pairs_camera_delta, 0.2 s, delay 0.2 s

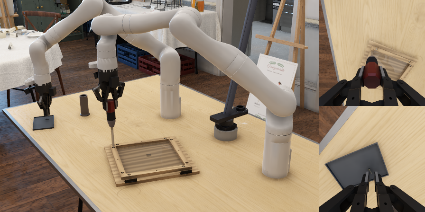R -539 22 2032, 2 93 38, 15 -37 92, 12. L -191 -9 1652, 3 93 36, 80 -23 55, 32. Camera 821, -2 -93 -37

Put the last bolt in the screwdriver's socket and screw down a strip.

R: position x=+9 y=-2 z=-1 rotation rx=-0.3 ry=-17.3 rz=-7.0 | L: position x=+0 y=-1 z=+0 rotation rx=+0.0 ry=+0.0 rz=-0.1 grip=-10
